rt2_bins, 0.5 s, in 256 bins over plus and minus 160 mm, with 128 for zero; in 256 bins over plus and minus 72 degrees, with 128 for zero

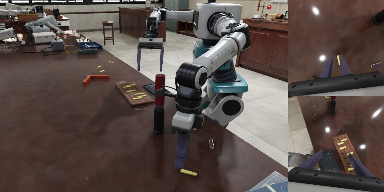R 389 184 136, 0 50 -86, 100 0 0, 109. L 243 812 49, 4 6 -100, -28 -96 -7, 27. Base. Camera 296 1345 489, 10 -91 -40, -99 -11 0

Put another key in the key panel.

0 128 128 128 128 128 128 39 117 125 109 126 129 130 202 128 128 128
